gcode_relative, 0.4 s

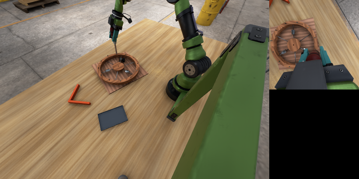R 554 5 171, 16 38 -91, 94 -35 2, 39. Camera 23 444 534, 34 -44 -83, -79 -61 0

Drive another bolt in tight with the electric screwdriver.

G91 G1 X0.0 Y0.0 Z0.0 A0.0 B0.0 C0.0 S29.5
